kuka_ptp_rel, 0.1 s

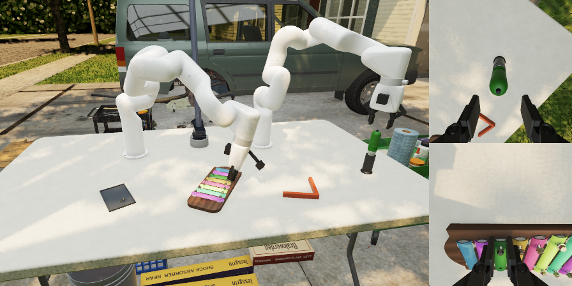R joints 35 38 19 95 -15 62 2, 407 89 807, -11 -18 -98, 85 -52 0, 17. L joints -98 15 58 105 -13 68 84, 424 694 999, 0 0 -100, 87 50 0, 60. Camera 1308 -144 1360, -90 16 -41, 17 99 0

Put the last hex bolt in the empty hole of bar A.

R: PTP_REL {A1 -0.18, A2 -0.74, A3 0.14, A4 0.13, A5 0.22, A6 0.58, A7 -0.19}
